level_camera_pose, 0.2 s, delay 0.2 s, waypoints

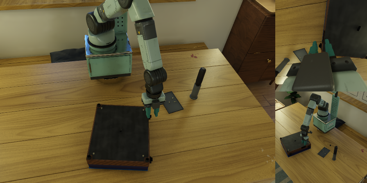R 106 820 624, 3 99 -11, -97 0 -26, 28. Camera 973, 3 73 68, 100 -5 0
R526705406503599489403500474028

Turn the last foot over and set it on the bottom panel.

R538705428507599488414500450031
